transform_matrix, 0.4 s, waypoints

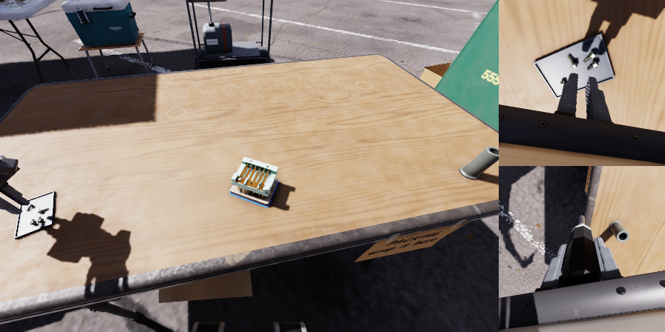R 378 -642 300, 0 0 -100, 83 55 0, 33. L 379 547 59, 0 0 -100, -99 12 0, 13. Base. Head 0 49. Camera 118 -1 501, 66 0 -76, 0 -100 0
right matrix: -0.555 0.832 -0.001 0.378 0.832 0.555 -0.001 -0.642 0.000 -0.002 -1.000 0.300; gripper: 0.033
left matrix: -0.119 -0.993 -0.003 0.379 -0.993 0.119 0.000 0.547 0.000 0.003 -1.000 0.059; gripper: 0.013
base: 0.000 0.000 0.000
head: -0.003 0.855

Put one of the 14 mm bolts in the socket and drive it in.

right matrix: -0.555 0.832 -0.001 0.378 0.832 0.555 -0.002 -0.642 -0.001 -0.002 -1.000 0.301; gripper: 0.000
left matrix: -0.378 -0.926 -0.002 0.371 -0.926 0.378 0.003 0.549 -0.002 0.003 -1.000 0.050
